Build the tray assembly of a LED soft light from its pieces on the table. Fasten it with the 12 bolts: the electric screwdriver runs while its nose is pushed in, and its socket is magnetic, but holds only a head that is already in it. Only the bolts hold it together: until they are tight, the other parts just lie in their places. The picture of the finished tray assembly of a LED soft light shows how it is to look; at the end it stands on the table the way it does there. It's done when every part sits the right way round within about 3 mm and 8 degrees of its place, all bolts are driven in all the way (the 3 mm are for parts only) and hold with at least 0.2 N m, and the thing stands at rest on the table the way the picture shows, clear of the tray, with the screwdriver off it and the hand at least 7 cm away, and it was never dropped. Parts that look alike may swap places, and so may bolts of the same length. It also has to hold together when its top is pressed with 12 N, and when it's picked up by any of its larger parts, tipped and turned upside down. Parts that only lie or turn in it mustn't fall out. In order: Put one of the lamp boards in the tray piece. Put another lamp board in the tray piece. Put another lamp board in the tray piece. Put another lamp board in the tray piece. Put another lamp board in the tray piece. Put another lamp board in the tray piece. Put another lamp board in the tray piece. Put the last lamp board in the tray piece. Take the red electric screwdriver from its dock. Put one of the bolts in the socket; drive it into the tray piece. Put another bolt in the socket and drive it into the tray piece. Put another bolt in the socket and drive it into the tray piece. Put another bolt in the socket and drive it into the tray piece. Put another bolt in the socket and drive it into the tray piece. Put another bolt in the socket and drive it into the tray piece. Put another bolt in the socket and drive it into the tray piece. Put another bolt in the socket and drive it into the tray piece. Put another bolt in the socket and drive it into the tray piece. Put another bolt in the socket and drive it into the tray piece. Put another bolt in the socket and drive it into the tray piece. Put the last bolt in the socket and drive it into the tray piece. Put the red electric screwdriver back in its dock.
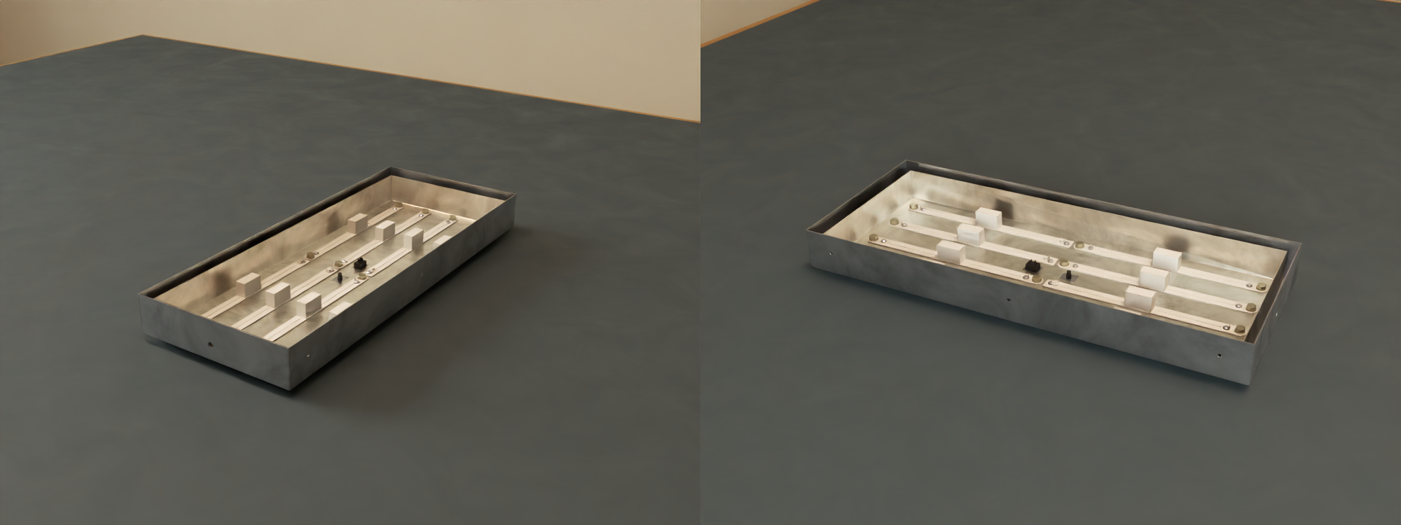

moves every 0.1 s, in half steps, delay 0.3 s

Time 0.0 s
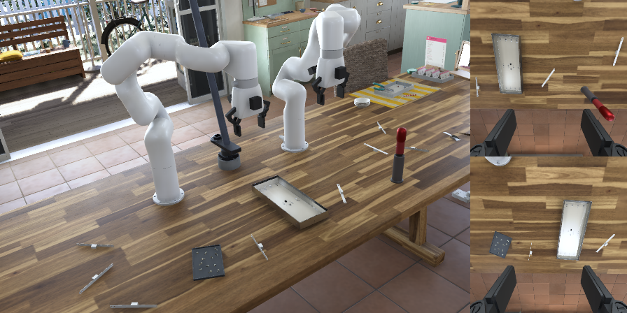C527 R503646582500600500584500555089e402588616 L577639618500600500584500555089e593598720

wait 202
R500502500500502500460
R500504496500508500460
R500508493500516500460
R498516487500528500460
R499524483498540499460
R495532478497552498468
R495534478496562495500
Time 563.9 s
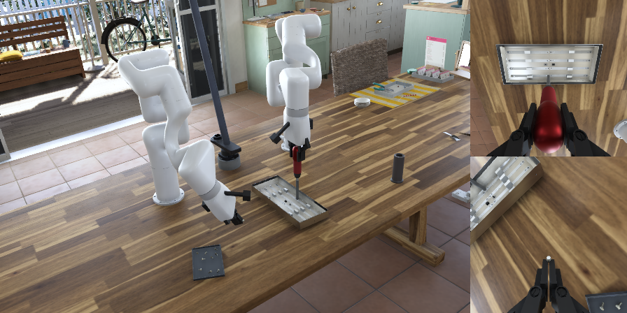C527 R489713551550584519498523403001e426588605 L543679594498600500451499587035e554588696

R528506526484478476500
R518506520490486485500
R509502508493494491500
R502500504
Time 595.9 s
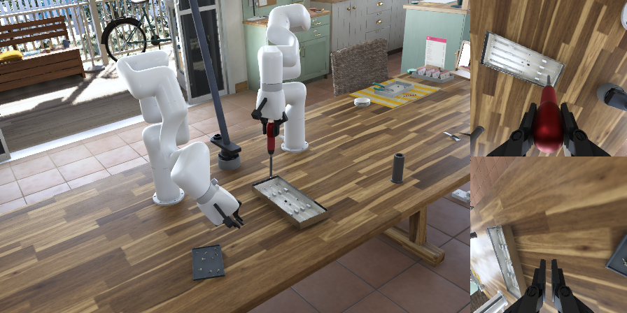C527 R486708539552584516418555484008e425589602 L523663618496600498428499569034e549588724

R483502478523556516500 L505542508503512499500
R481502481521558515500 L499538502
R480502486520558514500 L498524499
R478502487520558514500 L499514502
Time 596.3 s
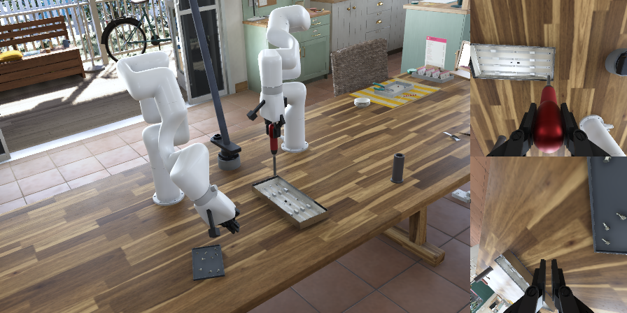C527 R483709533547587512414542531008e425589601 L525671624499600500450499587034e550589726

R478502487517560515500 L500506500
R478504487515560514500
R479504488514560511500
R478502487513560510500
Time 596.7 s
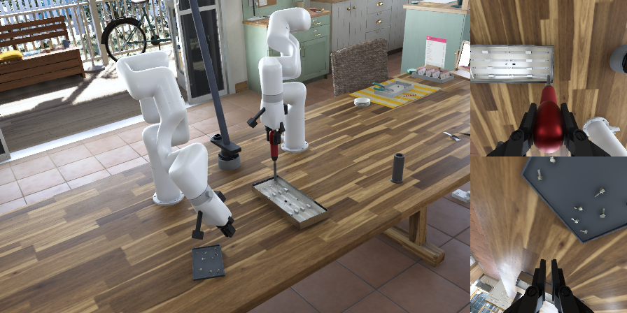C527 R479709530541591506433526570008e425589603 L525676624499600501450499587034e550588725

R478502489513562510500
R478504489511562509500
R477504488510564506500
R478504489509562505500
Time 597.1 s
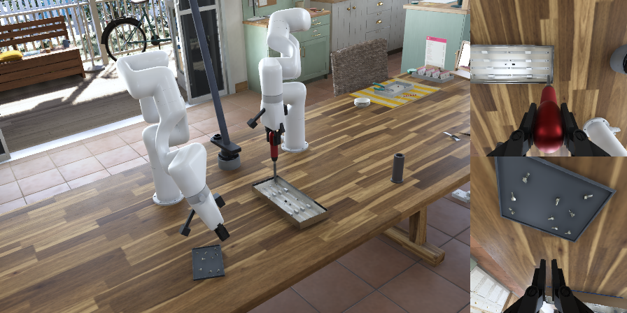C527 R474710527534594498470513594008e424589604 L525676624499600501450499587034e550588725

R479504488509562505500
R482504487508560502500
R483510485506554501500
R488518488504544500500
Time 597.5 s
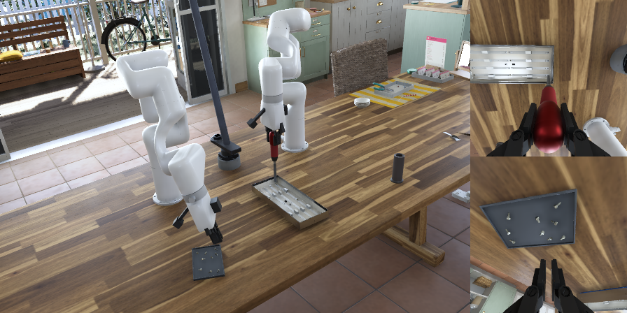C527 R470711525528596492511506599008e424588605 L525676624499600500450499587034e550588725

R494520487504532500500
R497522489503522499500
R502518492500512500500
R501514498
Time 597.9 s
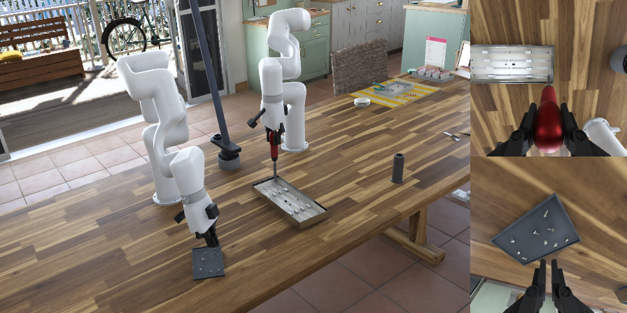C527 R466713522522597486552501586008e425589602 L525676624499600500450499587034e550588725

R501506498
hold
hold
hold
